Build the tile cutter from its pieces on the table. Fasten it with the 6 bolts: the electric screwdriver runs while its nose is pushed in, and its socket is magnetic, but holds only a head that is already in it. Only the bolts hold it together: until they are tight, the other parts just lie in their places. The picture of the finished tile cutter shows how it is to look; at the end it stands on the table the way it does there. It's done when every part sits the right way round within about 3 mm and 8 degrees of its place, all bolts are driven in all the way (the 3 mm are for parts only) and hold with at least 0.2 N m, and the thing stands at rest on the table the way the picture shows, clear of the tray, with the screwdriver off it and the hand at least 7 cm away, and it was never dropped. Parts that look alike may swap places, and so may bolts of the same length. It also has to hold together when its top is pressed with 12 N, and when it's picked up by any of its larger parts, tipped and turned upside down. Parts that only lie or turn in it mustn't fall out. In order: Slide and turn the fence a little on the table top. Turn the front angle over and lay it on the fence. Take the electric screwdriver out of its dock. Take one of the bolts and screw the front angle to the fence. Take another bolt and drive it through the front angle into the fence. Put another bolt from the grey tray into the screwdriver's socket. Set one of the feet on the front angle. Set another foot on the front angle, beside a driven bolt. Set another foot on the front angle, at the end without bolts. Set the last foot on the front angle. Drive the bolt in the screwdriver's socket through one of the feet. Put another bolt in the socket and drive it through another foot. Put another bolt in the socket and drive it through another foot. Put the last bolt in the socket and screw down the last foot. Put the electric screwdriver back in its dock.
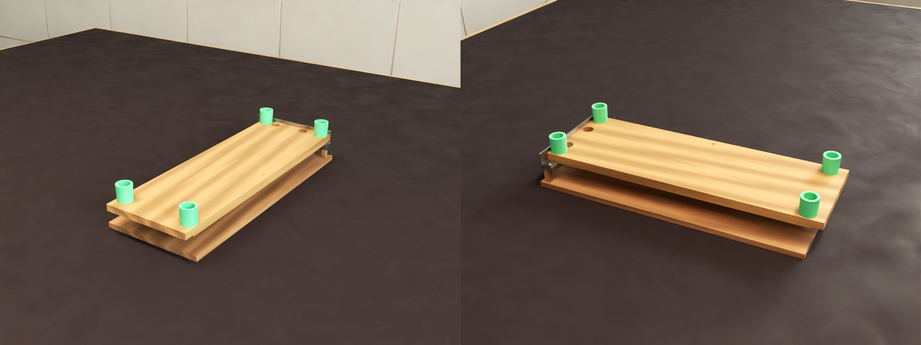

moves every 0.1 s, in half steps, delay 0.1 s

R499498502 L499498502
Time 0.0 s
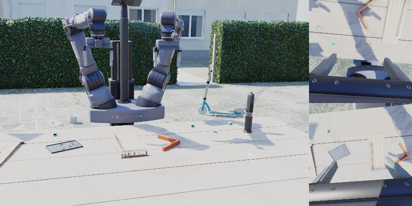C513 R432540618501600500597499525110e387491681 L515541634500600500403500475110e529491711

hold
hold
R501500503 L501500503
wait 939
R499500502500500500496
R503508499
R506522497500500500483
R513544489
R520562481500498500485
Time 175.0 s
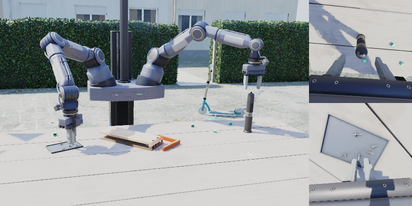C513 R405627583500600500546500589015e373515632 L632573653500600500403500475059e562497684

L496552503500500500500
L501552503
L501550503500500500496
L499548502
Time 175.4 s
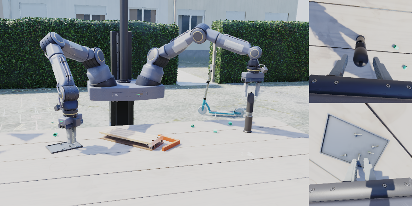C513 R405627583500600500546500589015e373515632 L632585653500600500403500475055e564502682

L497548501
L499538502
L499524502
L499510502
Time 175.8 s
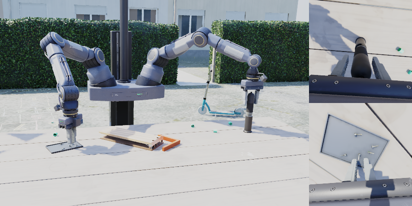C513 R405627583500600500546500589015e373515632 L632594653500600500403500475055e565506681

L499502502
hold
L499498502500500500465
hold
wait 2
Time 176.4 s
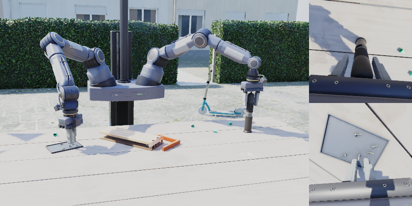C513 R405627583500600500546500589015e373515632 L632595653500600500403500475055e565506681

hold
hold
hold
hold
hold
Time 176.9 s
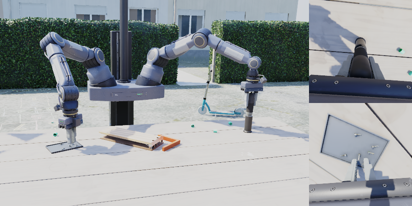C513 R405627583500600500546500589015e373515632 L632595653499600500403499475036e565506681

hold
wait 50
R499502502
R496510503
R495516502
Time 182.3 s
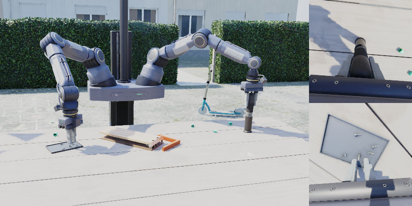C513 R405628583500600500546500589015e373516632 L632595653499600499403499475036e566506681

R496518500
R498514499
R500508500
R501502498
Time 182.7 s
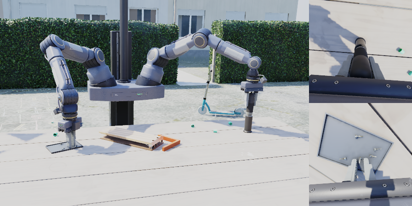C513 R404631583500600500546500589015e373518631 L632595653499600499403499475036e566506681

R501500498
hold
R500500500
R500502500500500500485
hold
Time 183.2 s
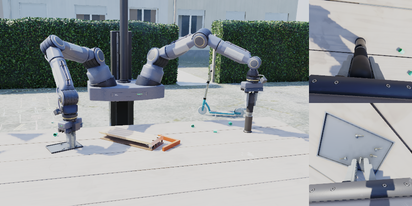C513 R404631582500600500546500589015e374519631 L632595653499600499403499475036e566506681

hold
hold
hold
hold
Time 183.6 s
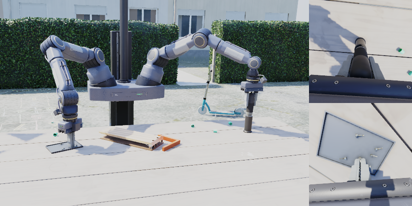C513 R404632582500600500546500589002e374519631 L632595653499600499403499475036e566506681

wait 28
R499494502 L501492503
R500484504 L500480500
R504472505499504497500 L500456500
R512460502501510494500 L497426501e486472501
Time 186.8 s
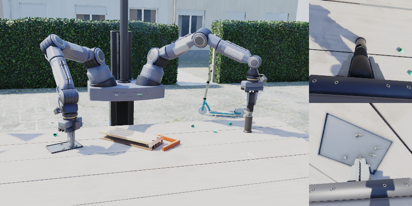C513 R405628582501600500547500588002e373517632 L632591653500600500403500475036e565504682

R524460502504520489500 L496410503
R539472504507530483500e492502502 L495406502499500502500
R550482505511538481500 L493406501
R556488506512540479500 L485408494500498500500
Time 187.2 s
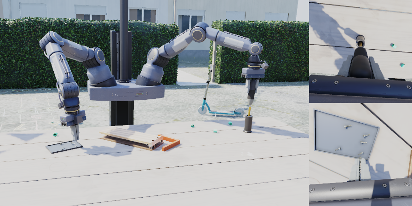C513 R413622583512599504564490576002e372515633 L632572653499600499403499475036e562496684

R562488507514540478500 L466426483500494500500
R561486507514540478500 L436458466500490500500
R559486506516540479500 L413478455500488500500
R556484506518538480500 L407482450500488500500
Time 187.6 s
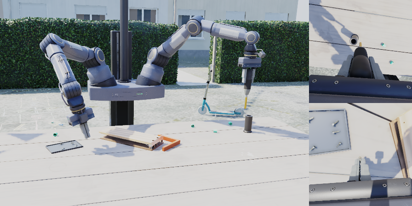C513 R427619583530595508581471552002e373518632 L619562646499600500405499469036e552486683

R555482508521538480500 L411482454500486500500e439468482
R555482508522538480500 L413484458500486500500
R556484506524536481500 L412486460500486500500
R558486507524534481500 L408488460500486500500
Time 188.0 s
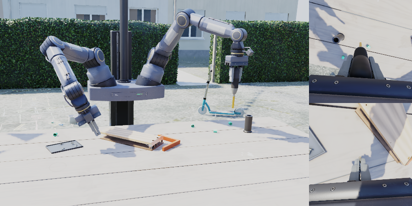C513 R439616584546588513585452521002e374521630 L600559637500600500409500459036e539478681

R558488507526534482500 L406490459499488502500
R556486506528534483500e507530492 L407492457499488502500
R554486505529532484500 L408494455500486500500
R553488504529532484500 L408492455500486500500
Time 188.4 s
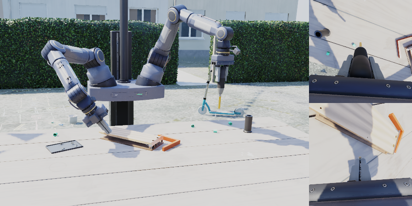C513 R452613585561578516579440488002e375526629 L579558627500600500414500450036e527474681

R553488504532530484500 L411490454500486500500e449494481
R553488504534528485500 L414492456500488500500
R554488505534528485500 L413496455500488500500
R556488506536526486500 L412496453499486502500
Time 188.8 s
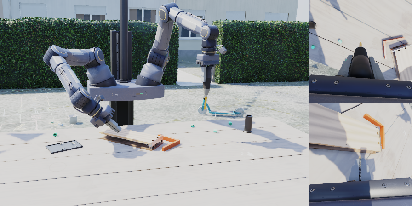C513 R464611585574565520565439456002e379533627 L559557617500600500419500441036e515473678

R553490507536524486500 L413496451499486502500
R555490508537524487500 L414498454500486500500e449518476
R553490507539522488500 L414500456500488500500
R553490507539520488500 L413500455498488499500
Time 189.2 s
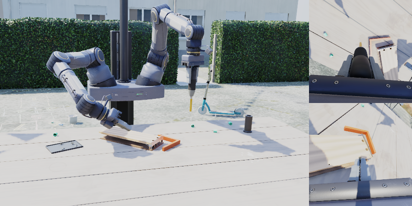C513 R476609586584550522549449429002e383540625 L540558607500600500426500433036e505476674

R556492506540518486500 L410498456498486499500
R553492507542516487500 L411496459500486500500
R555492508542516487500 L411498459499486502500
R556492506544514488500 L411502459499486502500
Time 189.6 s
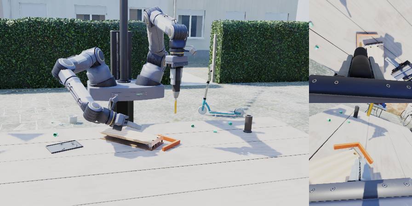C513 R488607587591533524534471411002e390548624 L520558598500600500434500425036e495480670

R553492504541512489500e538548501 L415502459500488500500e458538472
R550490505538510489500 L418504458500488500500
R538492505530508492500 L436504466498490499500
R528494507522504494500 L455500477497494501500
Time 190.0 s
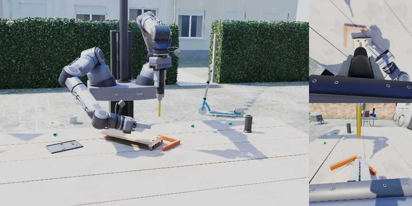C513 R498606587595518525526495404002e397557624 L502559589501600500441501419036e487488665

R514496503511502497500 L477496487499496502500
R506498501 L493496496
R503498504500500500500 L499496502
hold
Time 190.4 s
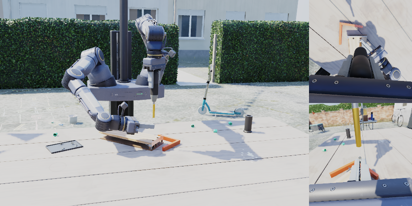C513 R500606587596515525525500403002e399558624 L499560587500600500442500418036e487490664

hold
R499498502500500500500
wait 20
L501498503
L501504503
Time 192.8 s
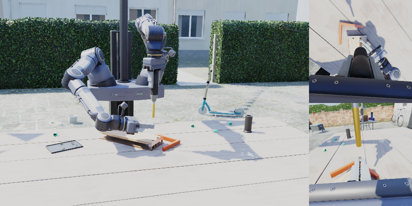C513 R500606587596515525525500403002e399558624 L499559587500600500442500418036e487490664

L501512503
L501522503
L503526504
L501518503
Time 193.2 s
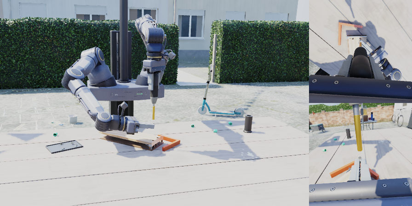C513 R500606587596515525525500403002e399558624 L499564587500600500442500418036e486491663

L500508504
L500502504
L502500505500504500500
L501498503500516500500
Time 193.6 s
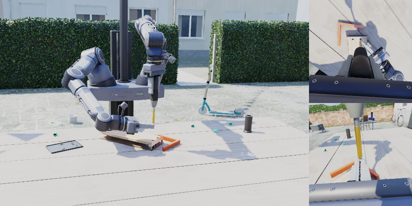C513 R500606587596515525525500403002e399558624 L499566587500600500442500419036e486491663

L502498501500530500500
L503498502498538499500
L504498505498538499500
R501496503 L501496507500536500500
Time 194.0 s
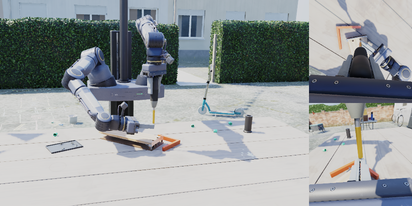C513 R500606587596515525525500403002e399558624 L500566587500600499424500435036e488490663

L499496506500538500500
L498498503500538500500
L500498500500538500500
L503498499500538500500e507510492
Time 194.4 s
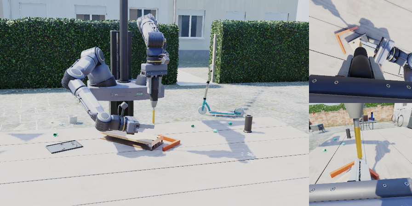C513 R500606587596515525525500403002e399558624 L499566587500600500409500459036e490490664

L504496500500538500500
L503496504500538500500
R501496503 L503496504500538500500
L500498504500536500500
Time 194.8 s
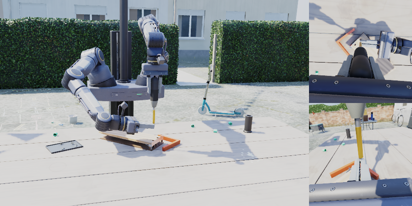C513 R500606587596515525525500403002e399558624 L500566587500600500401500487036e491490663

L502498505500538500500
L502496505500538500500
L501496503500538500500
L501496503500538500500
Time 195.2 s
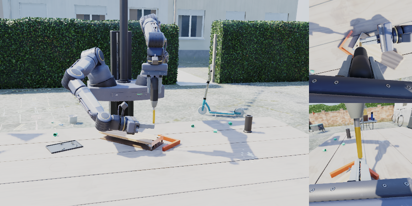C513 R500606587596515525525500403002e399558624 L500566587500600500401500516036e493489664

L501496503500538500500
L501498503499538502500
L502498501499538502500
L501496503500538500500
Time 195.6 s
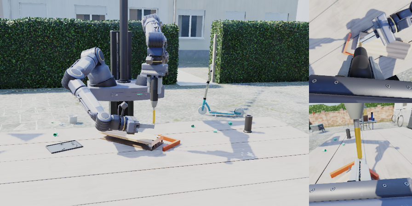C513 R500606587596515525525500403002e399558624 L500566587500600500410500544036e495489663

L501496503498536499500e501500498
L501496503497536501500
L501494503500538500500
L501494503500538500500
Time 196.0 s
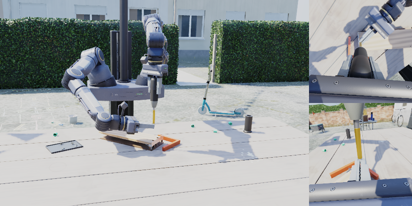C513 R500605587596515525525500403001e399558624 L500567587499600500426500567036e496488663

L501494503499534502500
L501494503499514502500
L501494503500494500500
L501494503498490499500
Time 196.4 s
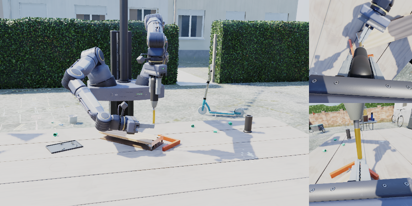C513 R500605587596515525525500403001e399558624 L500566587499600500439499579036e498488663

hold
L501494503
hold
hold
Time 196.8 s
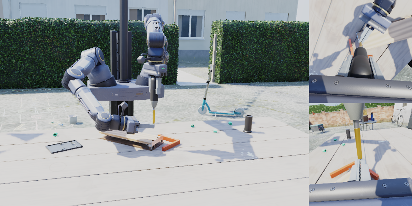C513 R500605587596515525525500403001e399558624 L500566587499600500436500577036e497488664

hold
hold
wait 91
R501500503500500500514
R501500503500500500511
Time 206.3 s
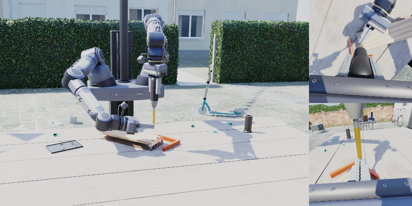C513 R500606587596515525525500403001e399558624 L500566587499600500436500577036e497488664

hold
hold
hold
R491496500 L500492504
